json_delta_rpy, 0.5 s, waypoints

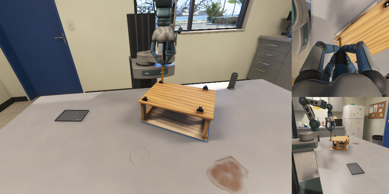R 352 49 263, 0 0 -100, 88 -47 1, 16, tips 0 -17 155, 18 0 155, 0 18 155, -18 0 155. Base. Camera 1024 -125 448, -86 10 -51, 14 99 -4

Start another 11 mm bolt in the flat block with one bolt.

{"arm": {"position": {"x": 3.6, "y": 0.5, "z": 0.7}, "rotation": {"roll": 0.0, "pitch": 0.3, "yaw": -0.1}, "grip": 0.01, "thumb": {"thumb_x": 1.0, "thumb_y": 18.9, "thumb_z": -10.2}, "index": {"index_x": -33.0, "index_y": -3.0, "index_z": -24.0}, "middle": {"middle_x": 4.0, "middle_y": -32.1, "middle_z": -23.0}, "ring": {"ring_x": 31.0, "ring_y": -3.0, "ring_z": -22.0}}, "base": {"forward": 0.1, "left": -0.1, "turn_left": 0.0}}
